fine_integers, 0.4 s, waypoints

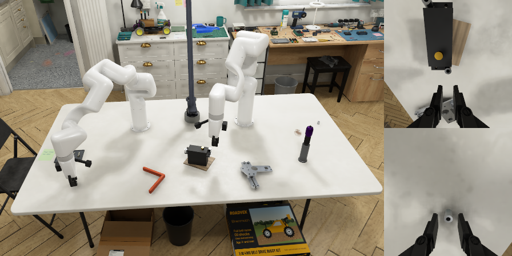R 547 -630 796, -1 1 -100, 98 21 -1, 36. L 442 95 914, 0 0 -100, -95 30 0, 19. Camera 1769 -90 1938, -82 4 -58, 6 100 -2
54741,-63017,79605,-19629,-24386,3,3589,44200,9474,91437,-18536,25361,-47,1893

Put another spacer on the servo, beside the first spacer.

54706,-63098,79618,-19656,-24395,6,590,44208,9462,91439,-18426,25442,-42,1893
